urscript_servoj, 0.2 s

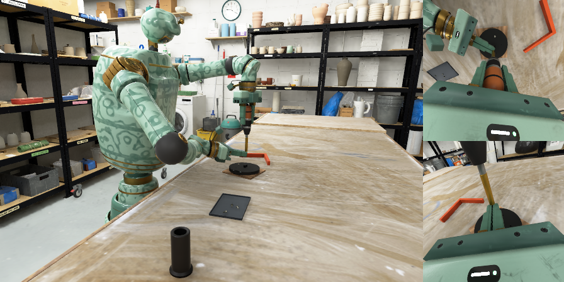R joints 58 31 -101 118 -16 -78 -64, 468 -3 80, 87 45 -22, 46 -89 0, 1. L joints 111 12 -96 92 132 -103 66, 478 4 214, 0 0 -100, 71 71 0, 32. Torso joints 266. Base. Camera 535 -1092 385, -18 96 -23, 98 18 0
servoj([1.0127, 0.5421, -1.7554, 2.0610, -0.2879, -1.3610, -1.1181]) # right
rq_move(252) # right
servoj([1.9442, 0.2171, -1.6831, 1.6097, 2.3121, -1.8031, 1.1535]) # left
rq_move(182) # left
set_torso([0.266])
set_base([0.000, 0.000, 0.0000])

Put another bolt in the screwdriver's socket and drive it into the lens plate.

servoj([1.0125, 0.5416, -1.7552, 2.0600, -0.2879, -1.3605, -1.1181]) # right
rq_move(255) # right
servoj([1.9441, 0.2177, -1.6816, 1.6077, 2.3175, -1.8038, 1.1511]) # left
rq_move(204) # left
